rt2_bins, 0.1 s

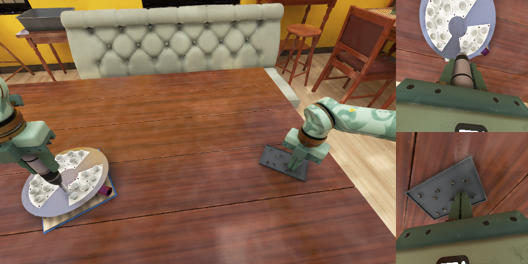R 492 -371 778, -3 4 -100, -76 -65 0, 2. L 478 308 928, 0 0 -100, 0 -100 0, 32. Base. Head -8 46. Camera 174 -12 1306, 69 -10 -71, -14 -99 0

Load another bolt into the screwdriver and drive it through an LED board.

0 128 134 133 132 128 137 255 128 128 130 128 128 128 203 128 128 128 128 128
